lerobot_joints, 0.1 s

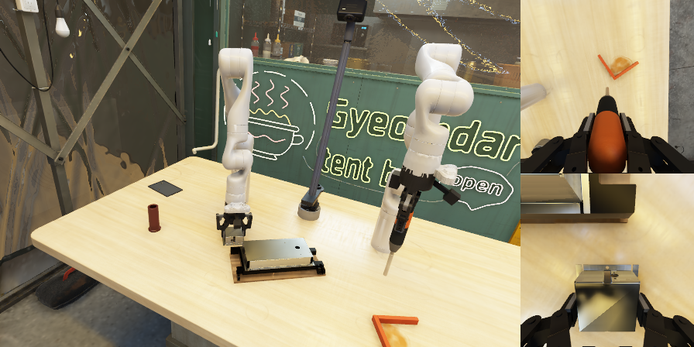R joints 20 33 -7 134 16 14 -4, 333 -204 784, 0 0 -100, 59 -80 0, 66. L joints 19 7 22 95 -2 79 -78, 419 331 1089, -1 1 -100, 99 -15 -1, 35. Camera 1173 251 1484, -83 -36 -42, -43 90 8
{"right_j1.pos": 19.6, "right_j2.pos": 33.3, "right_j3.pos": -6.8, "right_j4.pos": 133.7, "right_j5.pos": 16.1, "right_j6.pos": 13.7, "right_j7.pos": -4.5, "right_grip.pos": 77, "left_j1.pos": 19.1, "left_j2.pos": 7.2, "left_j3.pos": 22.1, "left_j4.pos": 95.2, "left_j5.pos": -2.3, "left_j6.pos": 78.6, "left_j7.pos": -77.9, "left_grip.pos": 41}

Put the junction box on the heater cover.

{"right_j1.pos": 19.5, "right_j2.pos": 33.1, "right_j3.pos": -6.9, "right_j4.pos": 133.6, "right_j5.pos": 16.1, "right_j6.pos": 13.9, "right_j7.pos": -4.4, "right_grip.pos": 66, "left_j1.pos": 19.1, "left_j2.pos": 7.2, "left_j3.pos": 22.1, "left_j4.pos": 95.0, "left_j5.pos": -2.3, "left_j6.pos": 78.8, "left_j7.pos": -77.9, "left_grip.pos": 30}
